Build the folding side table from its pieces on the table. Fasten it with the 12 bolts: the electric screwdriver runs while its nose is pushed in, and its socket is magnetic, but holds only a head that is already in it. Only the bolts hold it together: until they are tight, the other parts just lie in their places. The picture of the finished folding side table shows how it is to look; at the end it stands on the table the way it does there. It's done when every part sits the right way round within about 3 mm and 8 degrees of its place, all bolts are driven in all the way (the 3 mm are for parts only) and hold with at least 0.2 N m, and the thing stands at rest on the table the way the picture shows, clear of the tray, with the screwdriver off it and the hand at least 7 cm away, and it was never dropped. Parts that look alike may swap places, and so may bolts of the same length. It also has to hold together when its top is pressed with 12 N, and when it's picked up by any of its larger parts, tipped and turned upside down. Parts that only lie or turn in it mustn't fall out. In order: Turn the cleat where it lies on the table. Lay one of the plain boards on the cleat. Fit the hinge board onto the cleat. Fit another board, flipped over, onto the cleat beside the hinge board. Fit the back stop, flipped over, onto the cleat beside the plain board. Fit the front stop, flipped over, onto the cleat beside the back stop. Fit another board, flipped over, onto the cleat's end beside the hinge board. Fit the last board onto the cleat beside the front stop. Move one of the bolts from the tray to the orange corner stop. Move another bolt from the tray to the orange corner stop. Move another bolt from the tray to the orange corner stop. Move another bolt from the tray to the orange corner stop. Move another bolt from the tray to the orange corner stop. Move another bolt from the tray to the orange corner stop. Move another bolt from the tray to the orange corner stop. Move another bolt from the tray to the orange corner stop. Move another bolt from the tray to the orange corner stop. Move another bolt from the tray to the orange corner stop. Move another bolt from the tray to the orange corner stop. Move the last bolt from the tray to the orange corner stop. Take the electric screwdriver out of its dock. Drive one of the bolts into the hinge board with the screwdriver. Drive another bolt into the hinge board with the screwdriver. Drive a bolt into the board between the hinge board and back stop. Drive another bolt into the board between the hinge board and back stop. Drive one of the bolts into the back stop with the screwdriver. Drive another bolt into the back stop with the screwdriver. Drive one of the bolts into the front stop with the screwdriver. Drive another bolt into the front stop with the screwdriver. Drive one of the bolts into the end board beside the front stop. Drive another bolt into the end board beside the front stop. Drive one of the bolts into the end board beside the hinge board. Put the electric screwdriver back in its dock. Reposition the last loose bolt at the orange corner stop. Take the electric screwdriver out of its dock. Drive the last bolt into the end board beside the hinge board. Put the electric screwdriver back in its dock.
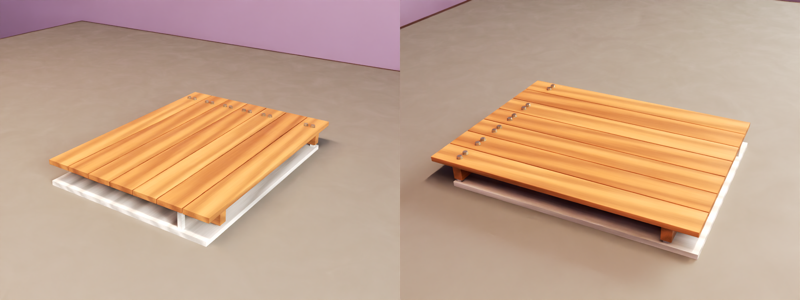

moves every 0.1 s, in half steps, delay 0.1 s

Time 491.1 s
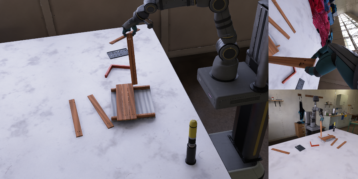C538 R482682602494591541401499487012t513522604i513556605m506538553e587636585

hold
hold
R500500500
hold
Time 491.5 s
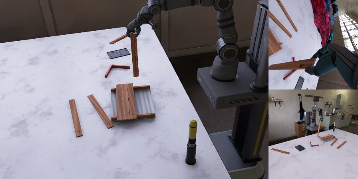C538 R486683602494590543401500486012t512522604i513556605m506538553e592635585

hold
hold
Rt501508498
hold
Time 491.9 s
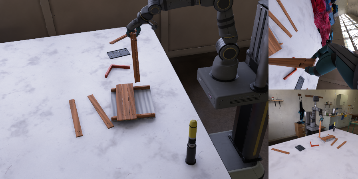C538 R486683602495590543401501486012t512522604i513556605m506538553e592635585

hold
hold
hold
hold
